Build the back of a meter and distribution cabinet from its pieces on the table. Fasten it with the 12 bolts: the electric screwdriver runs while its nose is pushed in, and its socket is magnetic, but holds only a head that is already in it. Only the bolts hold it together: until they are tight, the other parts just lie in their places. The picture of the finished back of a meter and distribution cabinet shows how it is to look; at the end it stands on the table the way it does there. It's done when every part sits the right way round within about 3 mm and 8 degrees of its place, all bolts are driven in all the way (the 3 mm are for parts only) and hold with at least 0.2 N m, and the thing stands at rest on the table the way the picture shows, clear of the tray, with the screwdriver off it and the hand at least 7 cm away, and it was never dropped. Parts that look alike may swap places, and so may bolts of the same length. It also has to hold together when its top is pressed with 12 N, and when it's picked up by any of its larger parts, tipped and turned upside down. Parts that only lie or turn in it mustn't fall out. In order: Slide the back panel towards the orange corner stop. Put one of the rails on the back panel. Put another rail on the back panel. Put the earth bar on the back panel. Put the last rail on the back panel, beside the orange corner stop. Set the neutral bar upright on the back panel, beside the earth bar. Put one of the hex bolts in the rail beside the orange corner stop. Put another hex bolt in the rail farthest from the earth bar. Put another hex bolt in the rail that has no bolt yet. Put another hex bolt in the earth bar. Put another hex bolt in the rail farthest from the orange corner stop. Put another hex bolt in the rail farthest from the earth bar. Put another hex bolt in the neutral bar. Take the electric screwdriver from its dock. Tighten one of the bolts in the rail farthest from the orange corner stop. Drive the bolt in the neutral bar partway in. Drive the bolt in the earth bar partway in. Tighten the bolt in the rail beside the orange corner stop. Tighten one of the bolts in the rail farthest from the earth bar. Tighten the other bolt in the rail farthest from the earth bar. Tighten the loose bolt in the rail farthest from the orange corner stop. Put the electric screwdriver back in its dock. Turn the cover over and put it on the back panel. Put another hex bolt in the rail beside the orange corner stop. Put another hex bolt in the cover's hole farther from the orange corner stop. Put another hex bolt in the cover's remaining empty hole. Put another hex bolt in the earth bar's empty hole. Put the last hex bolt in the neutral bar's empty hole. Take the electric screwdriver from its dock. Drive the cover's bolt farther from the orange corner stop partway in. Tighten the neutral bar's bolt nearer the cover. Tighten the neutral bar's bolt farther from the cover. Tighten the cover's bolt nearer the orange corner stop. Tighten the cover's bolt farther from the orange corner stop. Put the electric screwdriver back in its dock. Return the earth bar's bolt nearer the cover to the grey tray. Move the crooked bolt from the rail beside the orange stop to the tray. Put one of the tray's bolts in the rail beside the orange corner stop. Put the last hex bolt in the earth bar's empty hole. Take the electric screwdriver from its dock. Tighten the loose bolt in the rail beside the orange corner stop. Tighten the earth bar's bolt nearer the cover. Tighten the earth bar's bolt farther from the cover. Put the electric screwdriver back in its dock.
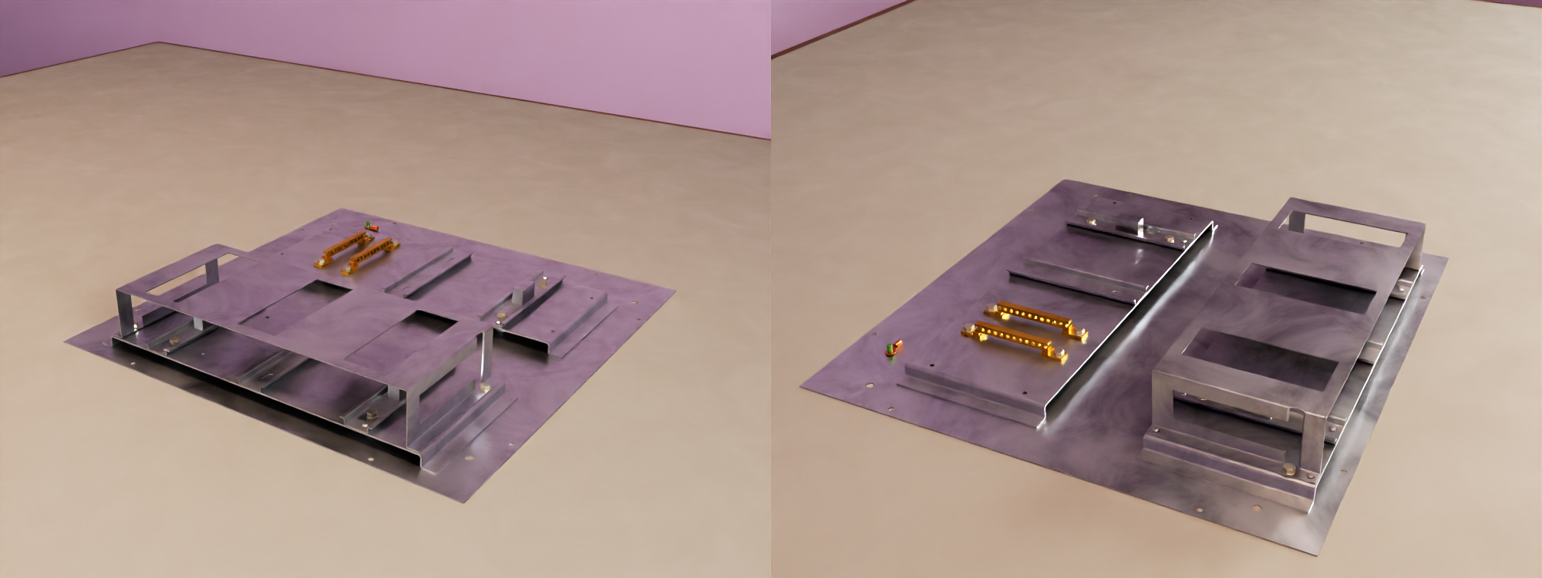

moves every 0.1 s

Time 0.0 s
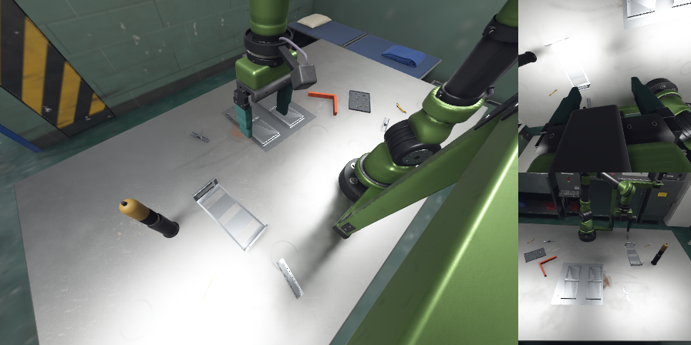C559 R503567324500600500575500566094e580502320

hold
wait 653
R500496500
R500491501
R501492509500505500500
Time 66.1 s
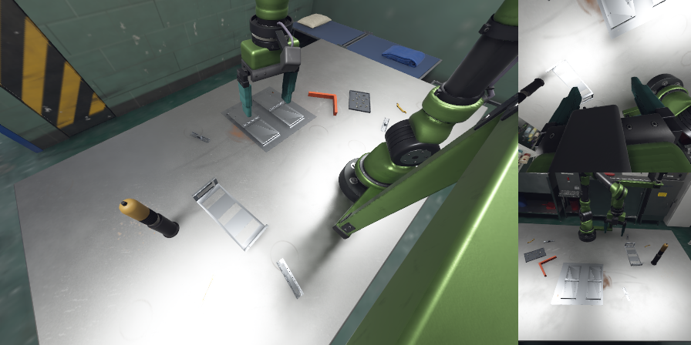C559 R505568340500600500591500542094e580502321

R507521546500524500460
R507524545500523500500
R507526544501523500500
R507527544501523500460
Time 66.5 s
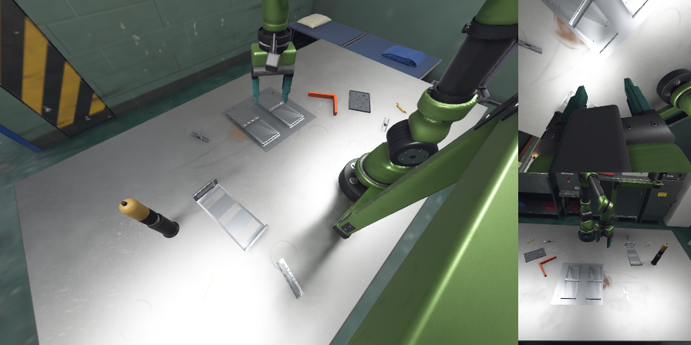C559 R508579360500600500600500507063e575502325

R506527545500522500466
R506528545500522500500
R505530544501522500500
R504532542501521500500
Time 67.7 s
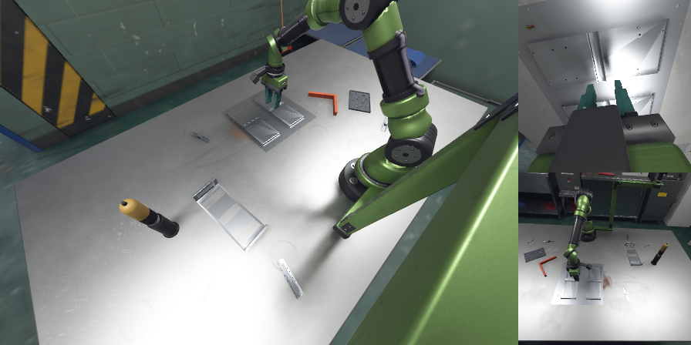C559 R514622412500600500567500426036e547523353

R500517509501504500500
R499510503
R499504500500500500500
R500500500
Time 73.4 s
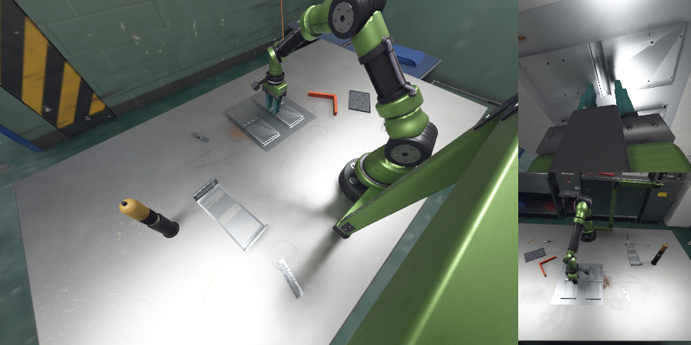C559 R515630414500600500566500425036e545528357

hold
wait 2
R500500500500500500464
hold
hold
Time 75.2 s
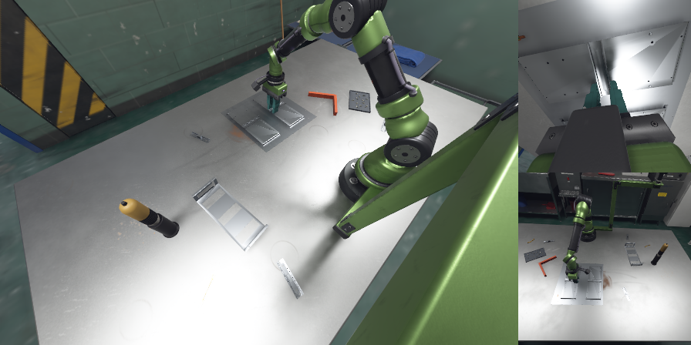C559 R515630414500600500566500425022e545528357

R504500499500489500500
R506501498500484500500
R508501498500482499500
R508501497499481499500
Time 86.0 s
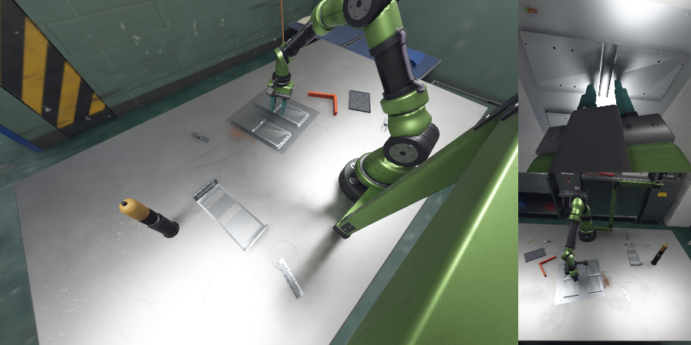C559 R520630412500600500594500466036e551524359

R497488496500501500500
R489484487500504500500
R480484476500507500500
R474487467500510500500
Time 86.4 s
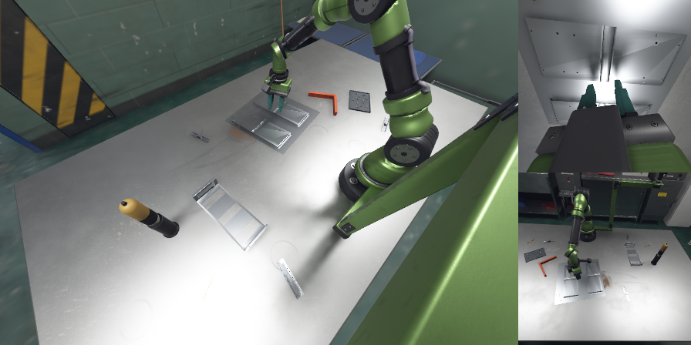C559 R516624406500600500592500461036e551521354

R470491461500511500500
R468497459500512500500
R469502461500512500500
R473506466500510500500
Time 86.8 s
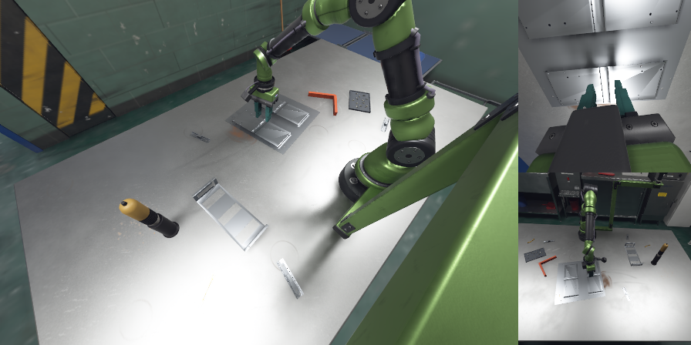C559 R502622389500600500584500445036e546519343

R479508474499508500500
R487510485
R494509494500502500500
R498505498
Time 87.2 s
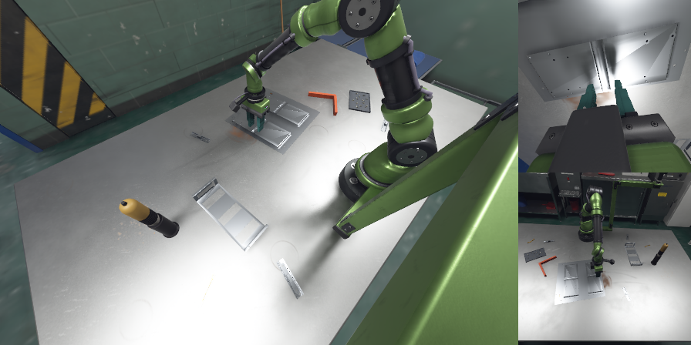C559 R496626381500600500579500439036e542521340

R500502500
hold
hold
hold
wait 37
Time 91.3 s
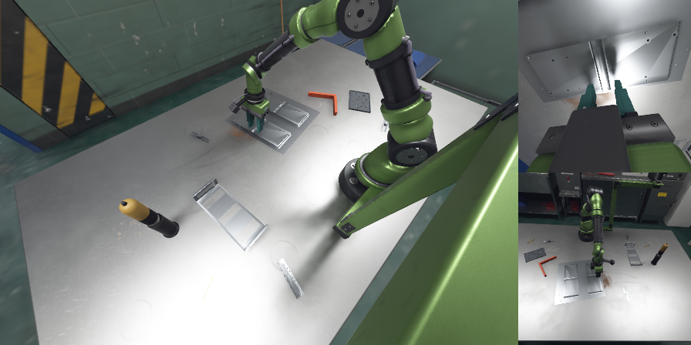C559 R496627381500600500579500438036e541521340

R501503501500499500500
R502507501
R502508501
R502507501
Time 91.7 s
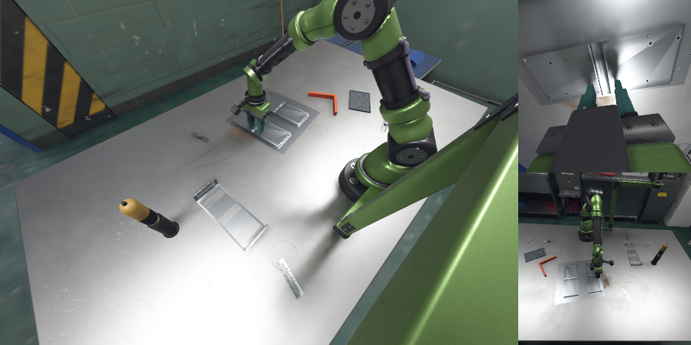C559 R497629382500600500579500439036e541522341

hold
R500501500
hold
hold
hold
R500500500500500500464
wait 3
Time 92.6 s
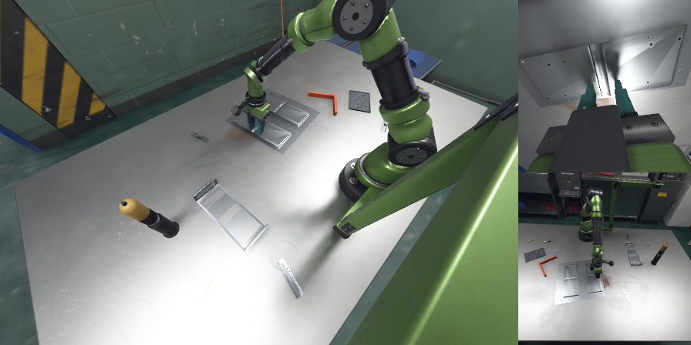C559 R497630382500600500579500439036e540523341

hold
hold
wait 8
R501500499500499500500
R505500497500497500500
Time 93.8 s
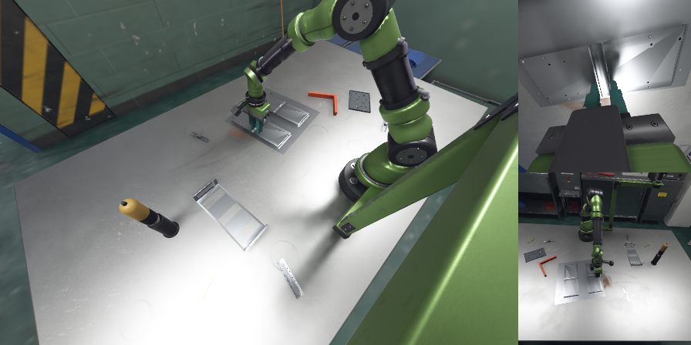C559 R497630382500600500579500439022e541523341

R511499495500493500500
R518499492500488500500
R522499491500484499500
R524499491500482499500
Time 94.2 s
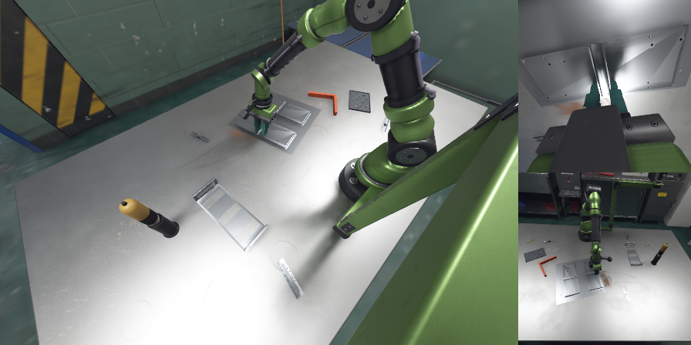C559 R502630379499600500585501447022e545519340

R522499492500482499500
R516500494500485499500
R510500496500489499500
R506500498
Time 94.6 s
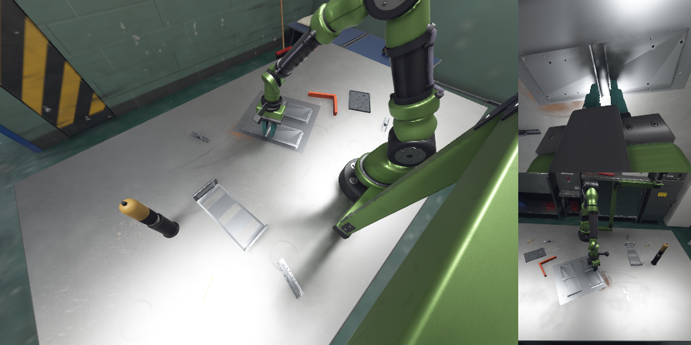C559 R510630376499600500593501464023e549516340

hold
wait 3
R500500500500496500514
hold
hold
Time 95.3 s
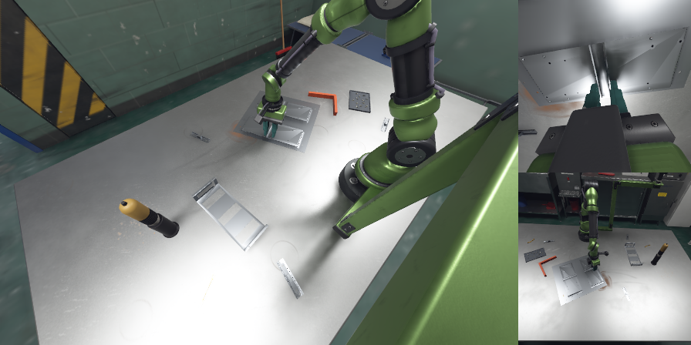C559 R511630376500600500594500465022e550515340

hold
hold
hold
hold
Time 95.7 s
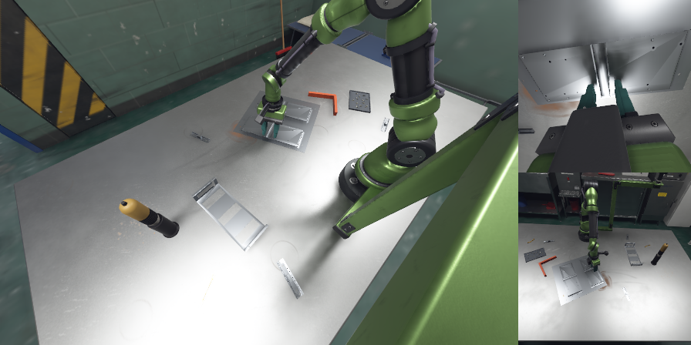C559 R511630376500600500595500468036e550515340

hold
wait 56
R500497500
R500492500
R495487501500497500500
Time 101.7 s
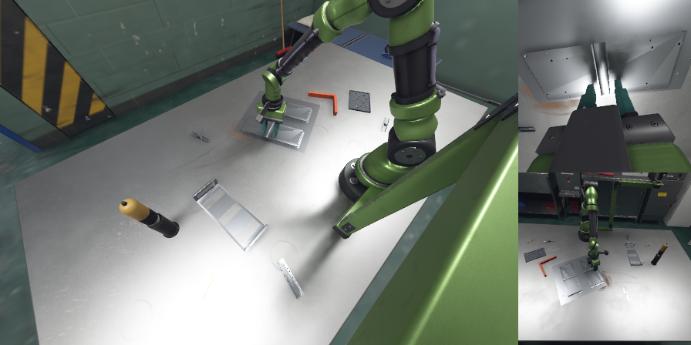C559 R510628376500600500595500469036e551515339

R484484501501491500500
R472484500502485500500
R461487499503479499500
R454489499503474499484
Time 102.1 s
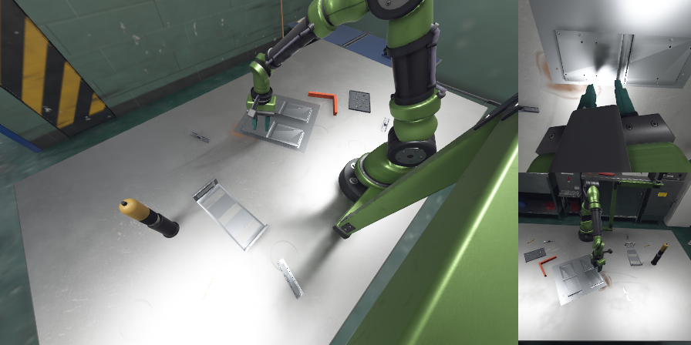C559 R499621376500600503600500490036e548516338

R449491499503471500500
R446493499504470501500
R445496499504470502500
R445499498504470502500
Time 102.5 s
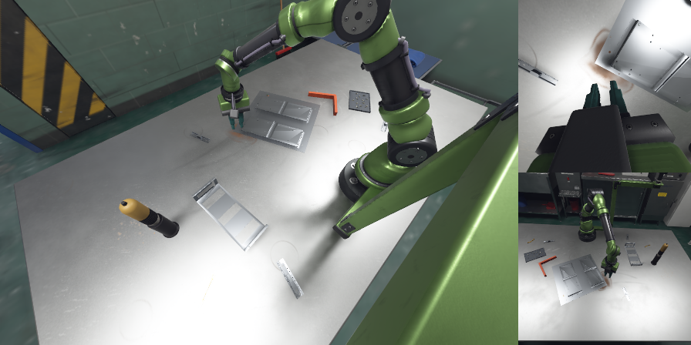C559 R475618375497600508594500535020e538524340

R444503498504470502500
R444506498503470503500
R446509499502471503500
R451511500502474503500
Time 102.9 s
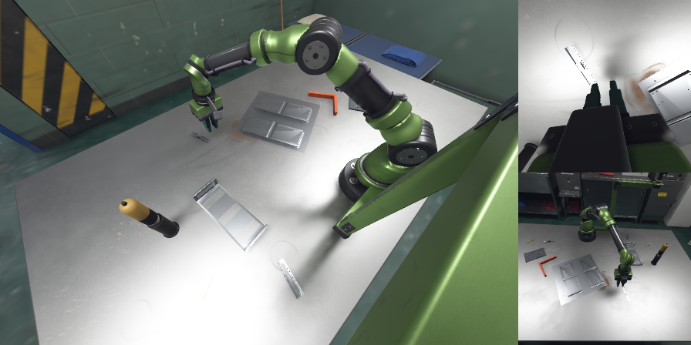C559 R451620374490599509568500573020e526541344

R460511499502479503500
R471511500502484503500
R484511501501491502500
R493509502500496501500
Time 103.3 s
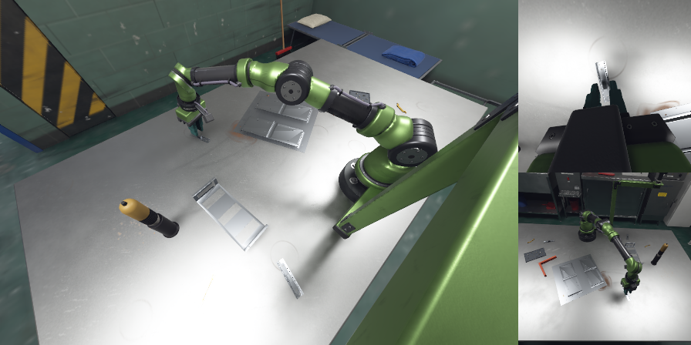C559 R438625374485599508549500587020e519558345

R497505501
hold
hold
hold
hold
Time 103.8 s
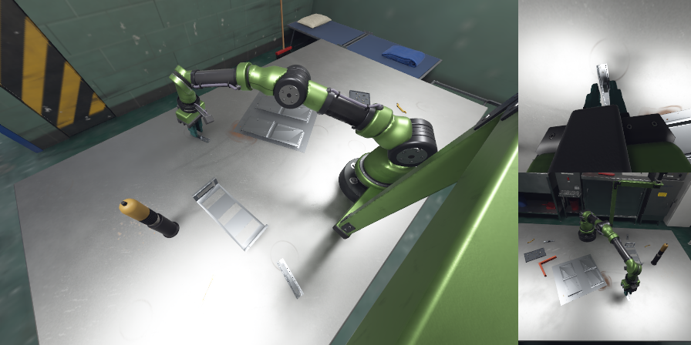C559 R437626374485598508547500588020e519560345

hold
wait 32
R500502500
R500506500
R501509499
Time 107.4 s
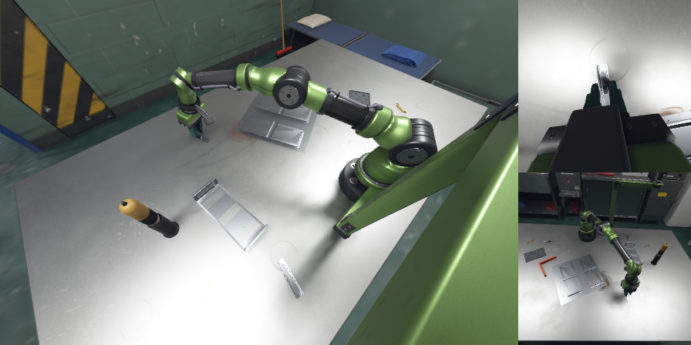C559 R437628374485598508547500588020e519560345

R501509499
R500507500
hold
hold
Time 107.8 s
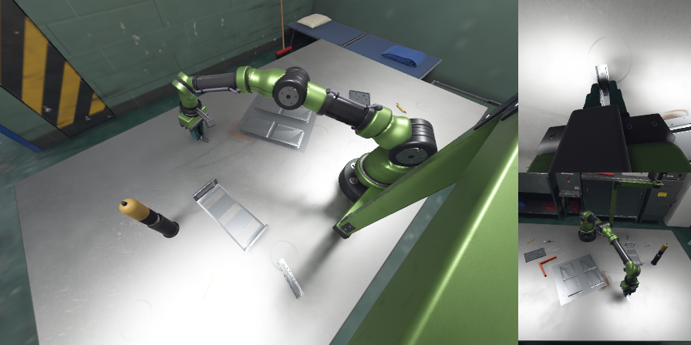C559 R437631374485599508547500588020e519561345

hold
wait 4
R500500500501500500480
hold
R500500500500500500500
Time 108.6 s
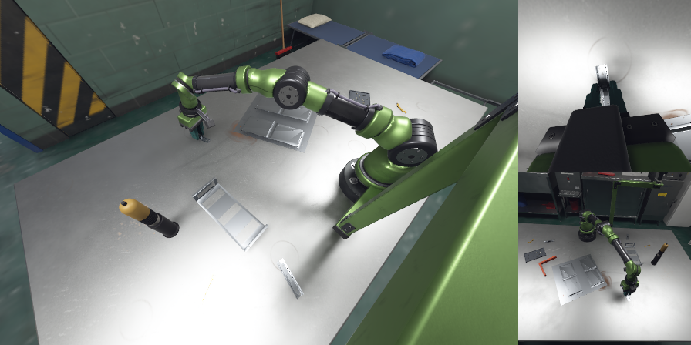C559 R437630374485598509548499588020e519560345

hold
hold
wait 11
R500500500
R500496500
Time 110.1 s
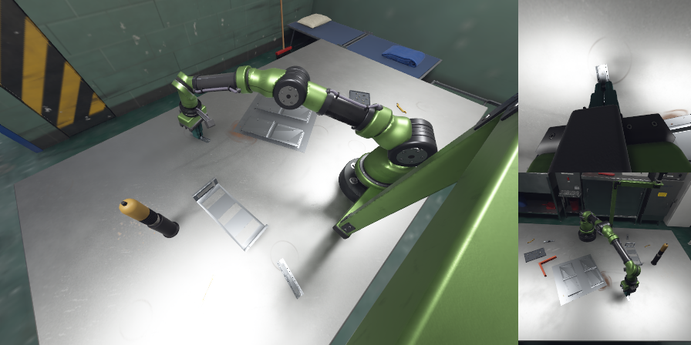C559 R437630374485598509548500588007e519560345

R502491501500501500500
R508487503500506500500
R517485506500513500500
R527485508500520500500
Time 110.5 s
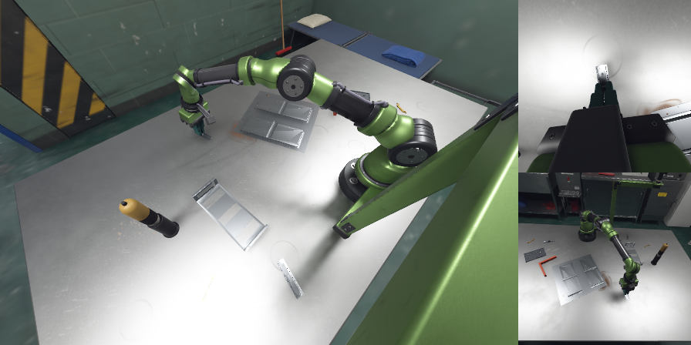C559 R441625376485598510556500583007e521552345

R535487509500525500500
R541490510500529500500
R546492511500532499500
R547493512499533499500
